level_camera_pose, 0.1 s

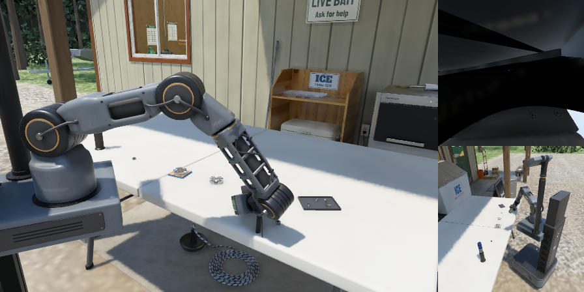R 63 449 795, -41 46 79, -89 0 -46, 15. Base. Camera 475, 0 32 95, 100 0 0
R516612449459546579411500454015 B500500500

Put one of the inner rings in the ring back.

R516612449460551576411500454013
